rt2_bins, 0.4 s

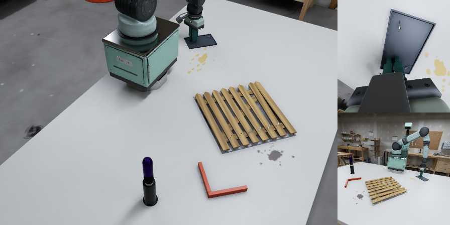R 45 365 18, 0 1 -100, 95 -32 -1, 10. Camera 681 -920 958, -36 59 -72, 85 52 0

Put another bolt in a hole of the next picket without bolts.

0 128 128 126 128 128 128 228
